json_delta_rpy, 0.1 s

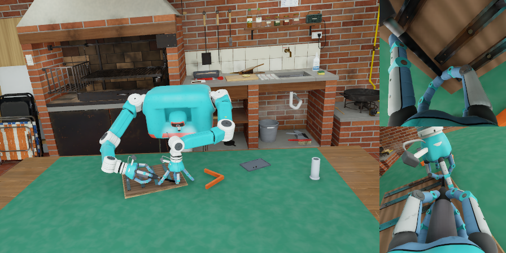R 536 -87 825, -15 91 -38, 57 -24 -78, 22, tips 0 -17 123, 16 0 123, 0 19 122, -19 0 123. L 519 41 775, 3 -9 -100, -92 -39 0, 0, tips 0 5 111, 88 0 115, 0 -6 111, -89 0 115. Base. Camera 1813 335 1543, -93 -14 -33, -13 99 -7

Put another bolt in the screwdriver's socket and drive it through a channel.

{"right": {"position": {"x": -0.4, "y": -0.1, "z": 0.3}, "rotation": {"roll": 1.3, "pitch": -6.7, "yaw": 2.7}, "grip": 0.06, "thumb": {"thumb_x": 0.0, "thumb_y": 1.0, "thumb_z": 0.1}, "index": {"index_x": 0.0, "index_y": 0.0, "index_z": 1.0}}}
